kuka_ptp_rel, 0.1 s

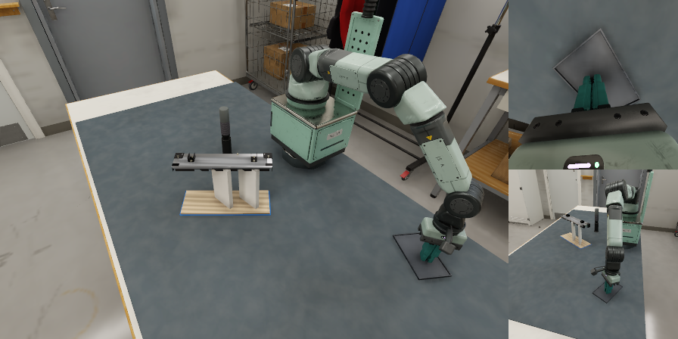R joints -78 73 18 68 -32 41 -110, 37 575 776, 5 4 -100, 61 -79 0, 6. Camera 703 676 1482, -42 -64 -65, -84 55 0

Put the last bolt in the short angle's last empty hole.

GRIP(0.5)
